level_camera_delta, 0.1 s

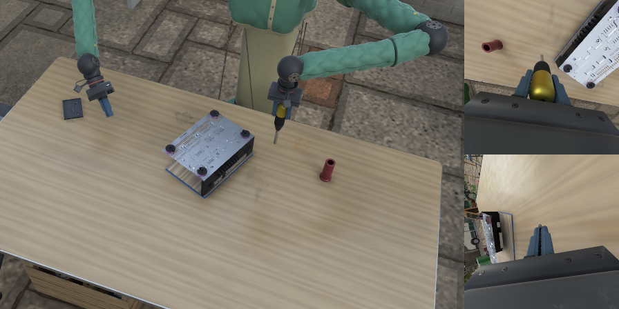R -391 1460 1398, 40 69 -61, -73 64 24, 2. L 265 1246 1234, 0 100 0, -95 0 30, 37. Base. Camera 1554, 6 77 64, 100 -7 0

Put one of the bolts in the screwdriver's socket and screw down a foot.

R527492489478482505503 L448495509500500500465
